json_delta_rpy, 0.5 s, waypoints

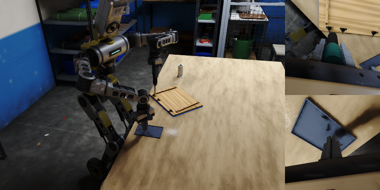R 487 -222 32, 0 5 -100, -32 -95 -5, 2. L 334 117 183, -1 0 -100, 83 -56 -1, 36. Base. Camera 1139 -1091 888, -52 69 -51, 81 59 -4

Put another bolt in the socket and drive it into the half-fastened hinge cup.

{"right": {"position": {"x": -10.4, "y": 52.9, "z": 29.3}, "rotation": {"roll": 18.0, "pitch": 6.4, "yaw": -15.5}, "grip": 0.00}, "left": {"position": {"x": -0.3, "y": -0.1, "z": -4.5}, "rotation": {"roll": 0.0, "pitch": -0.2, "yaw": 0.0}, "grip": 0.23}}
